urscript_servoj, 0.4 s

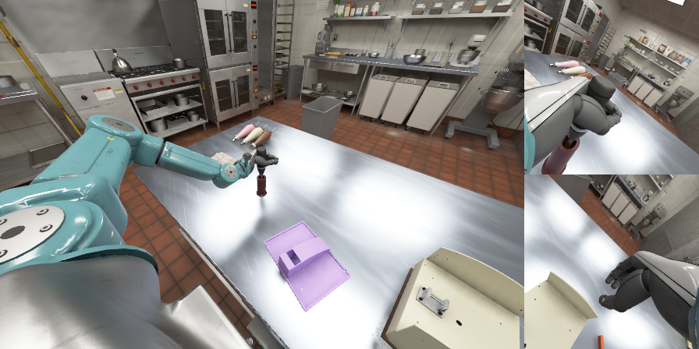R joints 58 16 -9 97 17 -106 11, 608 -261 245, 0 0 -100, 100 -1 0, 25, tips 15 27 124, 21 67 125, 4 67 125. L joints 94 72 -122 103 141 40 31, 606 382 172, 76 -58 -28, -61 -79 -2, 0, tips 14 -39 121, 21 -44 124, 4 -40 122. Torso joints 266. Base. Head 41 40. Camera 149 56 570, 58 50 -65, 65 -76 0
servoj([1.0209, 0.2716, -0.1520, 1.6881, 0.3036, -1.8522, 0.1863]) # right
rq_move(188) # right
set_thumb([0.015, 0.027, 0.124]) # right
set_index([0.021, 0.067, 0.125]) # right
set_middle([0.004, 0.067, 0.125]) # right
servoj([1.6323, 1.2584, -2.1260, 1.7957, 2.4664, 0.6942, 0.5469]) # left
rq_move(255) # left
set_thumb([0.014, -0.039, 0.121]) # left
set_index([0.021, -0.044, 0.124]) # left
set_middle([0.004, -0.040, 0.122]) # left
set_torso([0.266])
set_base([0.000, 0.000, 0.0000])
set_head([0.7113, 0.7023])

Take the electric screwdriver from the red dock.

servoj([1.0200, 0.2719, -0.1518, 1.6889, 0.3036, -1.8522, 0.1864]) # right
rq_move(187) # right
set_middle([0.004, 0.067, 0.126]) # right
servoj([1.7903, 1.3688, -2.0739, 1.9252, 2.6854, 0.6177, 0.2979]) # left
set_thumb([0.021, -0.071, 0.104]) # left
set_index([0.017, -0.020, 0.107]) # left
set_middle([0.006, -0.033, 0.117]) # left
set_base([0.000, 0.000, -0.0004])
set_head([0.7094, 0.7025])
